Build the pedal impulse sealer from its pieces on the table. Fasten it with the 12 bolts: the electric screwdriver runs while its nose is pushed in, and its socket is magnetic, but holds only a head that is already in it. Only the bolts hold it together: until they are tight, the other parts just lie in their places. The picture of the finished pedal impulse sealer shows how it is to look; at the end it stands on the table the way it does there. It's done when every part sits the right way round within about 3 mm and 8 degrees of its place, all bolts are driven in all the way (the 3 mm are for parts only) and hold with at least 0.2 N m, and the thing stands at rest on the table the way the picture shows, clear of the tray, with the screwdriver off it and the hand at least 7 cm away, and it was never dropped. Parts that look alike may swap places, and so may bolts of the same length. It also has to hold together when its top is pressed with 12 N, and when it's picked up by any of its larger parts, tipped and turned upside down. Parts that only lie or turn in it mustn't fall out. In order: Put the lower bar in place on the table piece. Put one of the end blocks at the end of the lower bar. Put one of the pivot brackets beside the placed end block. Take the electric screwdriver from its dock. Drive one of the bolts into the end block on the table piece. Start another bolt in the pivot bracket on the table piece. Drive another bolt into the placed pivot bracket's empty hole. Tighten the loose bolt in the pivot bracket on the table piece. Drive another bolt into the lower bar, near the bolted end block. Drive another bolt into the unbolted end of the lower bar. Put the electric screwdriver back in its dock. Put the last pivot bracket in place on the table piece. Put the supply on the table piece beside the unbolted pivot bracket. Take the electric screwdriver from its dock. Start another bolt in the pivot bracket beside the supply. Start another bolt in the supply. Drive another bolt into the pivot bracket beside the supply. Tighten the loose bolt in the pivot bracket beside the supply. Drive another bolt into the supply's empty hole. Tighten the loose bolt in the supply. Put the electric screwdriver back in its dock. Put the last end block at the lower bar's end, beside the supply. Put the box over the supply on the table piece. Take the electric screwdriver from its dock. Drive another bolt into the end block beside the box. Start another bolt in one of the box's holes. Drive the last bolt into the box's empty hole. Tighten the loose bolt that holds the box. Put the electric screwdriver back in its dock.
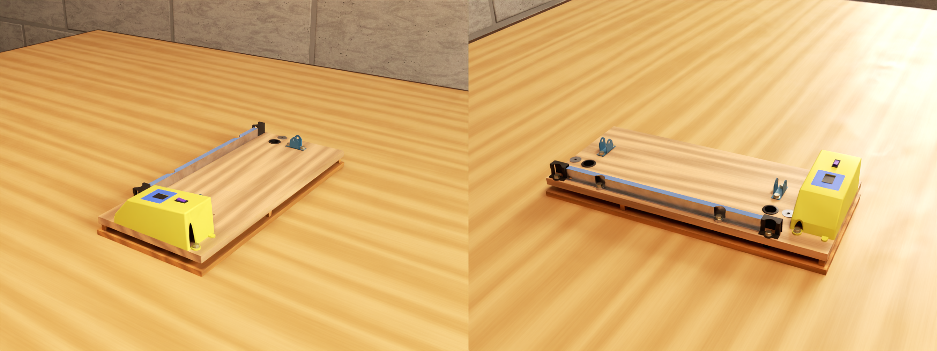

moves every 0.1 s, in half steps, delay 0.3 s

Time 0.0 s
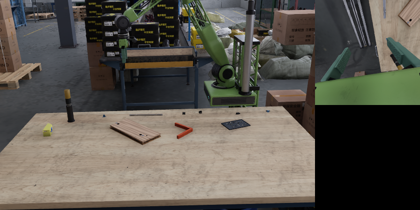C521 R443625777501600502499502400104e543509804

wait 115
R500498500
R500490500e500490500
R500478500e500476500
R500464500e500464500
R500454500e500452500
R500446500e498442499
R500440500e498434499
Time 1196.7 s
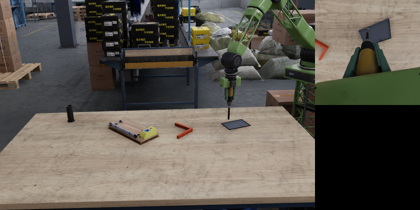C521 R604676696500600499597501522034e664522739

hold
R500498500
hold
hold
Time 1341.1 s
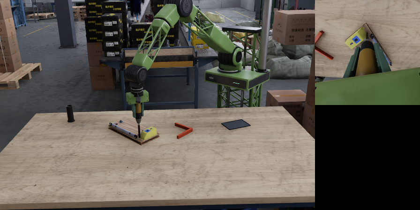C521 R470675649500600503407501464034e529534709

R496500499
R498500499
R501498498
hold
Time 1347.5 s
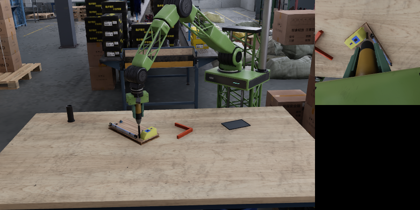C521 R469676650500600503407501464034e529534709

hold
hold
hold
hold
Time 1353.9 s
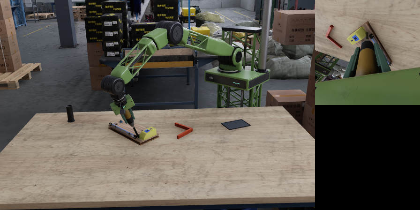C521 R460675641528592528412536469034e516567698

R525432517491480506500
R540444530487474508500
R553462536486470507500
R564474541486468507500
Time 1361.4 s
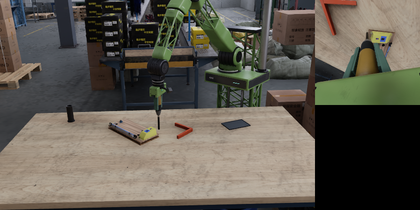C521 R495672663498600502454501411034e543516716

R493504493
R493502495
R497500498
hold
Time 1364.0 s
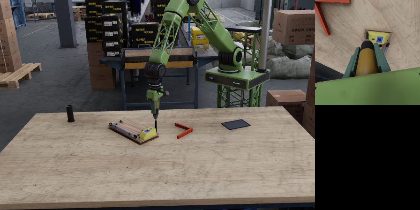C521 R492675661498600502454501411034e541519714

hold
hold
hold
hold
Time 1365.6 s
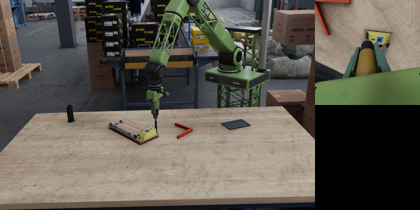C521 R492675661498600503454501411034e541520713

R501508498
hold
hold
R500508500
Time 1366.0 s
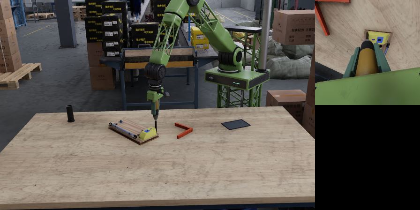C521 R492676661498600503454502411034e541521713

hold
R501508498
R501508498
hold
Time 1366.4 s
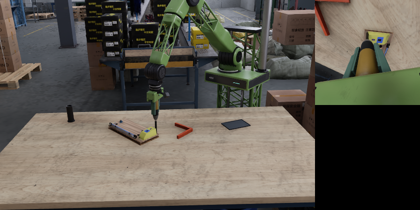C521 R492676661498600503454501411034e540521713

R500510500
hold
R503510499
hold
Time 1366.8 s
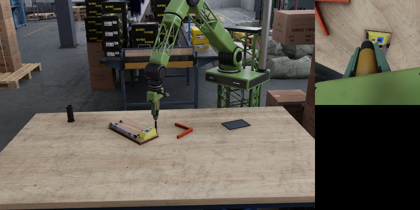C521 R492677661498600503454501411034e540521713

hold
hold
hold
hold
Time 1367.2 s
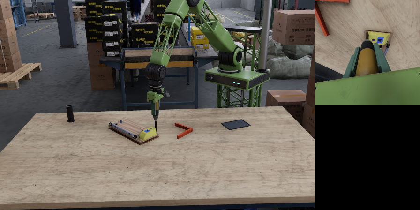C521 R492677661497600503454501411034e540521712

hold
hold
hold
hold
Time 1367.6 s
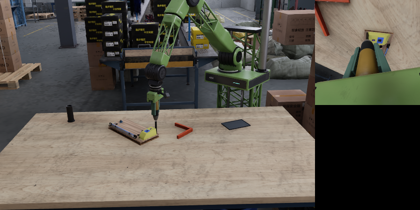C521 R492677661498600503454501411034e540521712

R500506500
hold
R500502500
R500500500
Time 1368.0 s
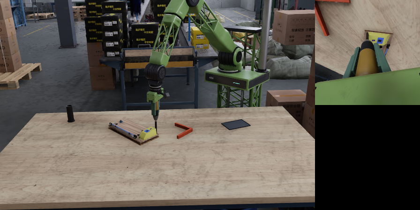C521 R492677661498600502454501411034e540521713

R500498500
R500498500
R500498500
hold
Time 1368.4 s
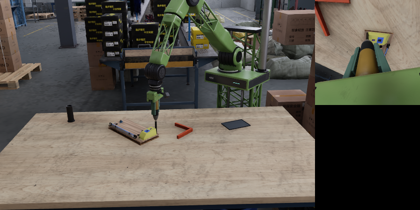C521 R492676661498600502454501411034e540520713

R500498500
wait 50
R503498499502500501500
R503498499501500503500
R507498500500500507500
R510498500499500509500
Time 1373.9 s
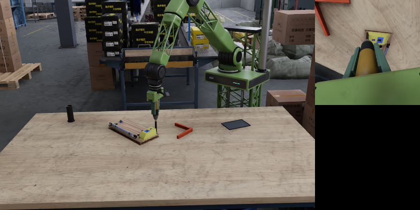C521 R492676661498600502454501411034e541520713

R513498499499500512500
R516500498501500513500
R518500498501500513500
R520502499501500513500
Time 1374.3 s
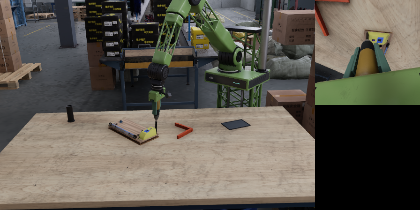C521 R494676661491600503454498411034e544519712

R520502499499500512500
R518502498500500510500
R517502500500500507500
R516502501499500509500
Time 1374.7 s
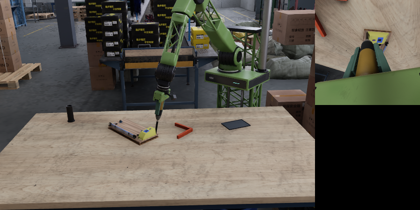C521 R497676661478598503454493411034e550517709

R516500501500500507500
R516500501500500507500
R516500501499500509500
R516500498500500510500
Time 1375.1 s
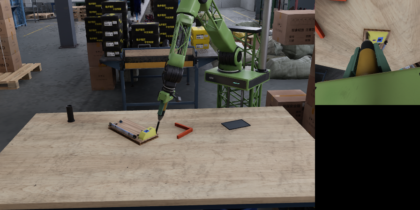C521 R500677660469595504455489411034e554517706

R513498499500500507500
R510496500498500506500
R510494500499500504500
R508494498
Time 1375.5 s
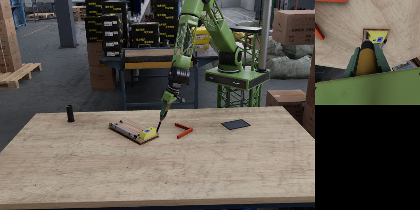C521 R502677660462592504456486411034e558517704

R504490501
R502486501499500497500
R503478502
R503466507
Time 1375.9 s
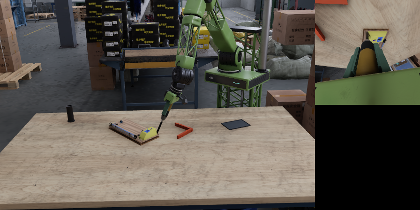C521 R504676660460592504457485411034e559516704

R507450522501500498500
R510440538501498496500
R514432553500496493500
R519430561501494491500
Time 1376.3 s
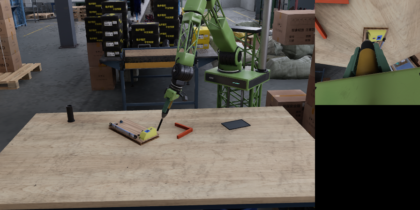C521 R505670661461592504456485411034e561510709

R521428565501494488500
R517428560502494487500
R489434534502494487500
R457446500501494488500
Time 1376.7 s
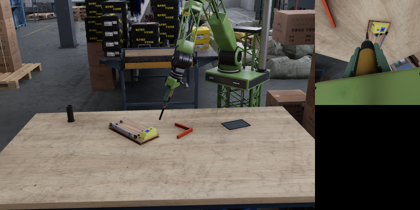C521 R509654675468595503459488409034e566496724

R435470468501494488500
R430488450501494488500
R427500440501494488500
R427502440500494490500
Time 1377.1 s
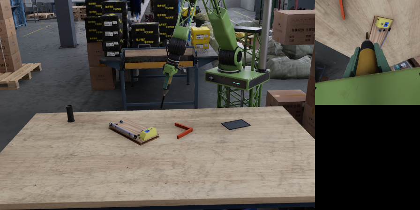C521 R504643678475597502462493408034e564492733

R428500442500494490500
R430500443500494490500
R428500442500494490500
R428498439500494490500
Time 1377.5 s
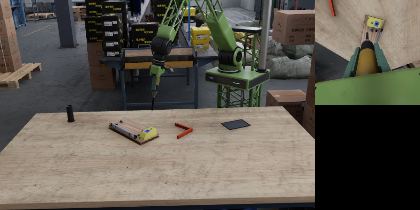C521 R488643665484599502466497406034e552502727

R430498443500494490500
R434498448500496490500
R442500453500496493500
R452500460
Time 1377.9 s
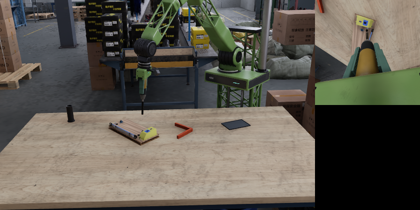C521 R472643652493600502470500405034e541514720

R464500471498498499500
R473498479
R483500489
R495498497500500500500
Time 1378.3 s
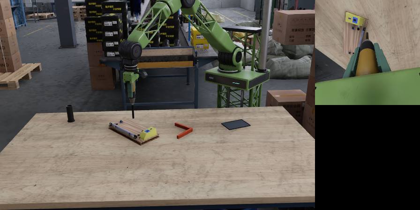C521 R460643642498600503472502404034e533525715

hold
hold
hold
R500498500
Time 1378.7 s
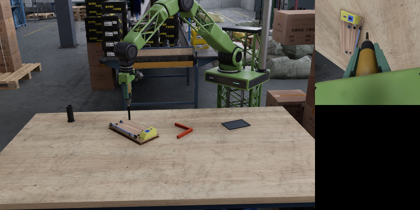C521 R457644640498600502473502404034e531527714

B502498496
B508492485
B516484469
B524476454
B531470443
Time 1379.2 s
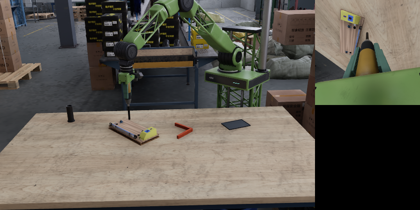C521 R453643643498600502471502404034e528527716

B537468436
B540468432
B541471433
B539476438
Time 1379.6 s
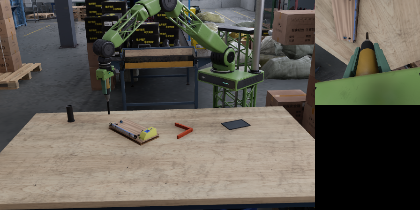C521 R407644677499600502455502410034e493527735

B534480447
B527486459
B517492473
hold
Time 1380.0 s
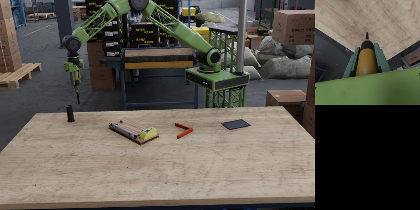C521 R366644715500600502441502419034e458528761

hold
hold
hold
hold
